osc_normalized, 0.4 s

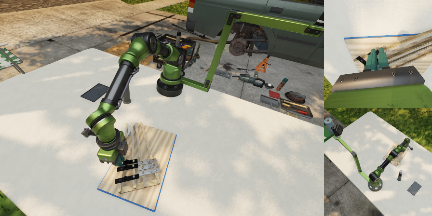R 557 58 43, -3 9 -100, -95 -32 0, 10. Camera 721 275 562, -66 -29 -69, -47 88 8

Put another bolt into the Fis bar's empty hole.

[-0.009, -0.010, 0.094, 0.001, 0.000, -0.007, 0.79]
